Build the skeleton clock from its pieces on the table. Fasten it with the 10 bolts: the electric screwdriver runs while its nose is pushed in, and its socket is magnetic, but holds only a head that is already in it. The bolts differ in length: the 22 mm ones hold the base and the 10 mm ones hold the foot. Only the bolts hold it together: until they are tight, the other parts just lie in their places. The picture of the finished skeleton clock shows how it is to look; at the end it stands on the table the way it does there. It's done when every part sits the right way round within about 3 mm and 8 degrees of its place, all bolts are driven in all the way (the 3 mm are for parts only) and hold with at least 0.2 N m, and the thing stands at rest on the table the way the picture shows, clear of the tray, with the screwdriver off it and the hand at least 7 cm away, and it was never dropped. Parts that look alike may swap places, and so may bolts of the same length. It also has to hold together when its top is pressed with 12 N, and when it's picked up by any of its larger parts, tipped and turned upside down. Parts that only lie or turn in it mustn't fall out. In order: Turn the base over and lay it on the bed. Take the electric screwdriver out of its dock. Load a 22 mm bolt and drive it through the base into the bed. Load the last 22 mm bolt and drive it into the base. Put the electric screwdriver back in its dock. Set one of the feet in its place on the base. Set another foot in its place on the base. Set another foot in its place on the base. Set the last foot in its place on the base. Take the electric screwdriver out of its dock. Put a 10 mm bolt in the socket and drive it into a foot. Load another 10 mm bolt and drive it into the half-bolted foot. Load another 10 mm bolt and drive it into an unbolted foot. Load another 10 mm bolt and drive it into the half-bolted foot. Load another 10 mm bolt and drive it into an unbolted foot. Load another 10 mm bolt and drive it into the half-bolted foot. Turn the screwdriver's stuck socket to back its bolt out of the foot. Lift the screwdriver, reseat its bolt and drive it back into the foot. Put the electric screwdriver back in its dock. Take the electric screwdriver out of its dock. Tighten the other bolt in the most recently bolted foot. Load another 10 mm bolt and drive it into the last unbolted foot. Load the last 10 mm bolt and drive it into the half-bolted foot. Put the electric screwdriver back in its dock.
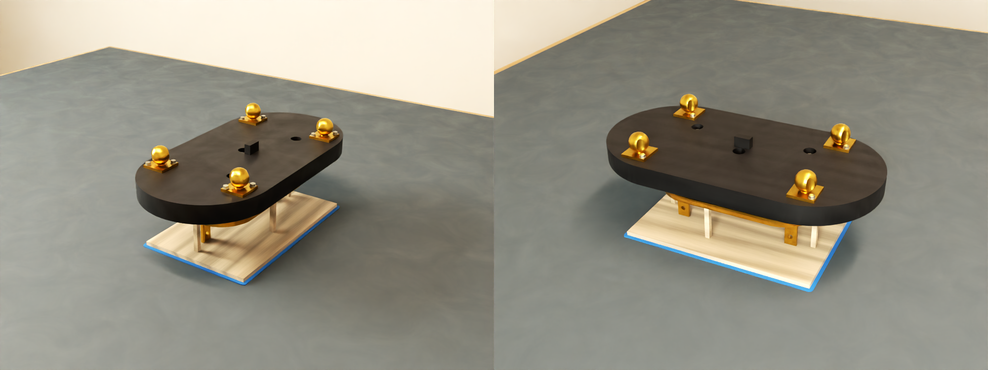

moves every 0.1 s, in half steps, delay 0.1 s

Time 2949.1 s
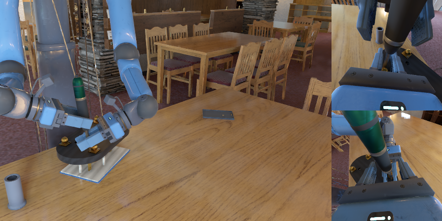C523 R447589453582539542545500411062e371570503 L439607450416539463461501592024e465560543

hold
hold
hold
hold
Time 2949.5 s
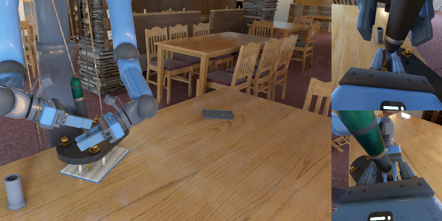C523 R447589453582539542545500411062e371570503 L439607450416539463461501592024e465560543

hold
hold
hold
hold
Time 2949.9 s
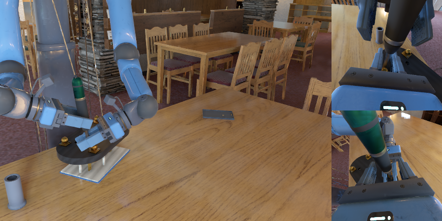C523 R447589453582539542545500411062e371570503 L439607450416539463461501592024e465560543

hold
hold
hold
hold
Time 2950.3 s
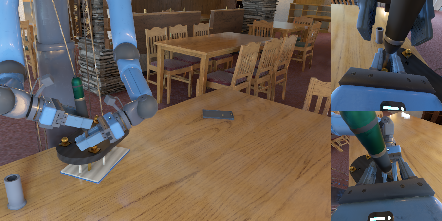C523 R447589453582539542545500411062e371570503 L439607450416539463461501592024e465560543

hold
hold
hold
hold
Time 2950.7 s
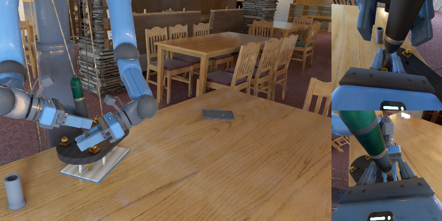C523 R447589453582539542545500411062e371570503 L439607450416539463461501592024e465560543

hold
hold
hold
hold
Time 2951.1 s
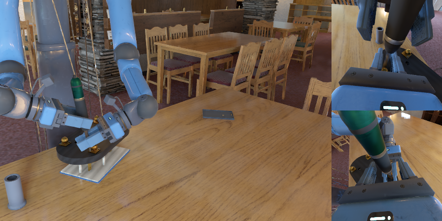C523 R447589453582539542545500411062e371570503 L439607450416539463461501592024e465560543

hold
hold
hold
hold
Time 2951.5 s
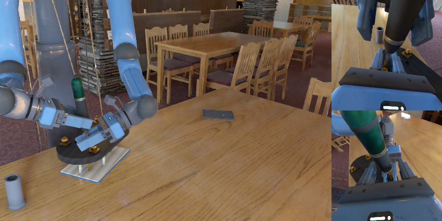C523 R447589453582539542545500411062e371570503 L439607450416539463461501592024e465560543

hold
hold
hold
hold
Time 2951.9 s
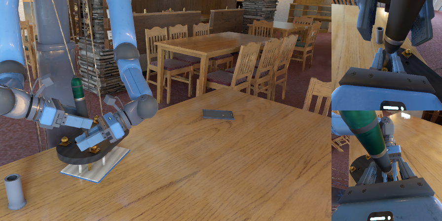C523 R447589453582539542545500411062e371570503 L439607450416539463461501592024e465560543

hold
hold
hold
hold
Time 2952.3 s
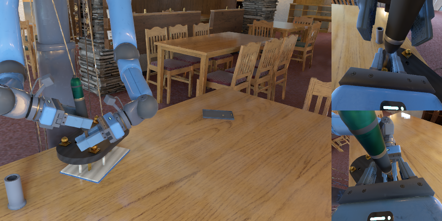C523 R447589453582539542545500411062e371570503 L439607450416539463461501592024e465560543

hold
hold
hold
hold
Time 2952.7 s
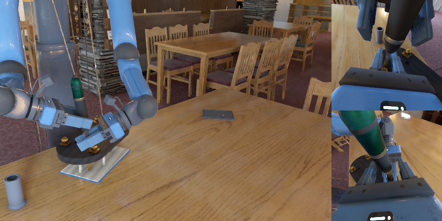C523 R447589453582539542545500411062e371570503 L439607450416539463461501592024e465560543

hold
hold
L500500500500498500500
L499500496498488500500
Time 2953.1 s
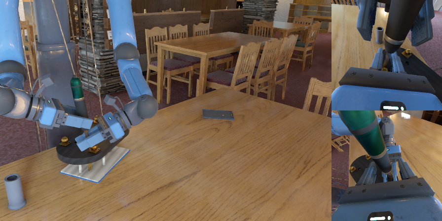C523 R447589453582539542545500411062e371570503 L439607449416539463461501592024e465560543

L501500494498476498500
L503500493496470499500
L505498493496468499500
L505498493496468499500
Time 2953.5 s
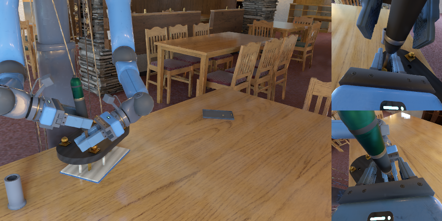C523 R447589453582539542545500411062e371570503 L439608448424539448445504583024e462565551

L505498493496468501500
L505500493494468501500
L507498493494468499500
L507498493496468499500
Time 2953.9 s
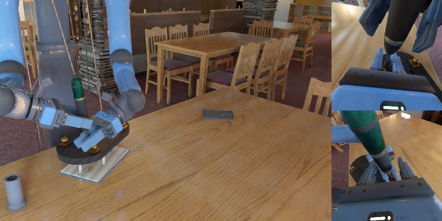C523 R447589453582539542545500411062e371570503 L441607447439538430427506568024e458570562

L507498495496468499500
L508498497496468499500
L506498497496468501500
L504498497496480501500
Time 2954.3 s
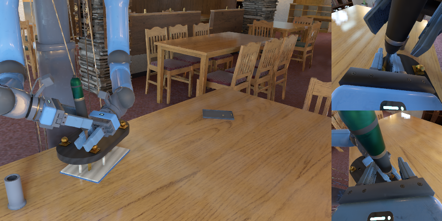C523 R447589453582539542545500411062e371570503 L442607445458536417412508548024e454572571

L502498500
hold
hold
hold
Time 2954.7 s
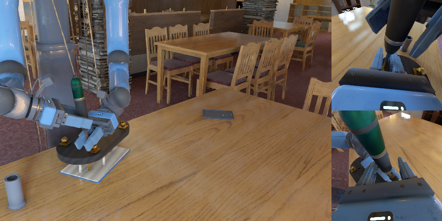C523 R447589453582539542545500411062e371570503 L443607445463535414410508542024e453573573

hold
L500500500500500500496
hold
hold
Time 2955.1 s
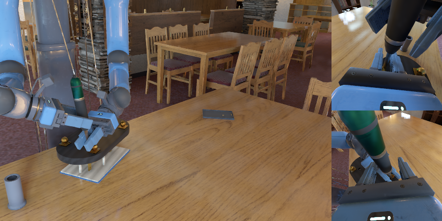C523 R447589453582539542545500411062e371570503 L443607445463535414410508542023e453573573

hold
L501496504500500500504
L504494512
L509492519500500500508
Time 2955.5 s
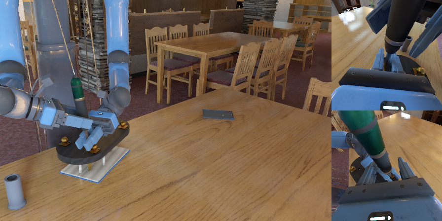C523 R447589453582539542545500411062e371570503 L443607446463535414410508542020e453573573

L509490521
L509492521500500500508
L509490521
L510490523500500500509
